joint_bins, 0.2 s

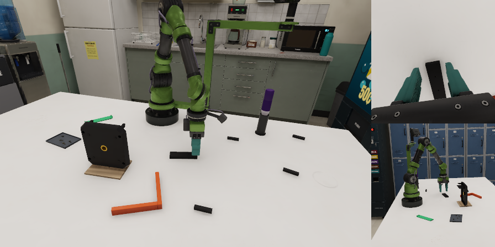R joints -37 23 5 121 -14 42 107, 265 235 41, 0 1 -100, 96 27 1, 48. Camera 877 353 468, -86 -22 -47, -26 96 3

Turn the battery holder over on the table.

128 133 128 129 129 122 128 130
